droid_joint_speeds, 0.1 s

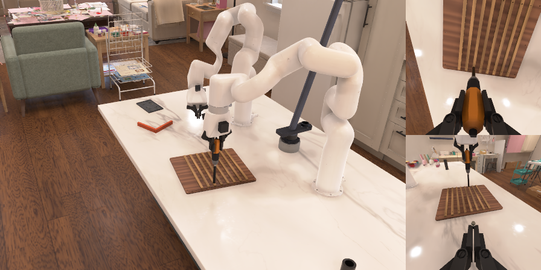R joints -53 -7 18 162 70 78 -156, 352 -283 891, 35 87 -36, 93 -37 0, 2. L joints 27 1 0 121 0 57 -62, 474 113 958, 1 -1 -100, -100 0 -1, 27. Camera 1141 1253 1740, -41 -77 -49, -89 46 2

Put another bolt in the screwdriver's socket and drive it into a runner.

[0.13, 0.08, 0.12, -0.11, 0.02, -0.05, 0.04, 1.00, 0.00, 0.00, 0.00, -0.10, 0.00, 0.10, 0.00, 0.99]
